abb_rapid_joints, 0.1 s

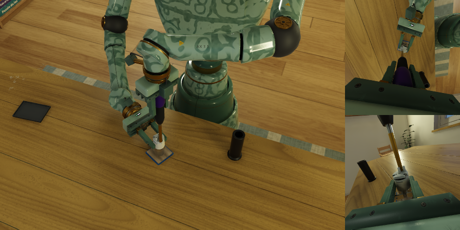R joints 17 18 -41 71 -58 35 -124, 470 -17 64, 49 86 -14, 87 -50 0, 35. L joints 89 10 -91 81 117 -105 -11, 481 -1 247, 1 -1 -100, -90 44 -1, 35. Torso joints 385. Base. Camera 1075 285 989, -60 -25 -76, -37 93 -1
T_ROB_R: MoveAbsJ [17.5,18.4,-41.0,71.2,-57.6,35.3,-124.1], vmax, fine, tool0;
T_ROB_R: g_MoveTo 35.5;
T_ROB_L: MoveAbsJ [88.6,9.6,-90.6,81.1,116.9,-104.8,-11.4], vmax, fine, tool0;
T_ROB_L: g_MoveTo 34.6;
Set_torso [385.3];
Set_base [0.0,0.0,0.0];

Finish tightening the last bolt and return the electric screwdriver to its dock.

T_ROB_R: MoveAbsJ [17.5,18.3,-40.8,71.0,-57.5,35.3,-124.2], vmax, fine, tool0;
T_ROB_R: g_MoveTo 33.0;
T_ROB_L: MoveAbsJ [88.1,9.6,-90.4,80.6,117.0,-104.5,-12.0], vmax, fine, tool0;
T_ROB_L: g_MoveTo 24.6;
